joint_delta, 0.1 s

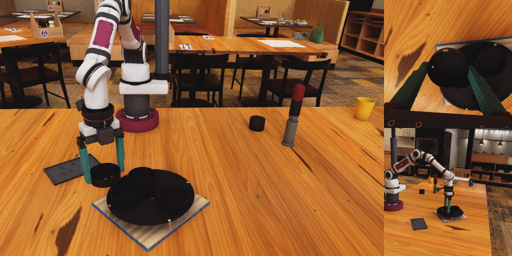R joints 7 48 75 -19 68 -56, 486 -58 99, -1 1 -100, -50 86 1, 72. Camera 1101 59 519, -89 13 -44, 13 99 4

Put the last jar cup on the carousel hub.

R457551399487556350490
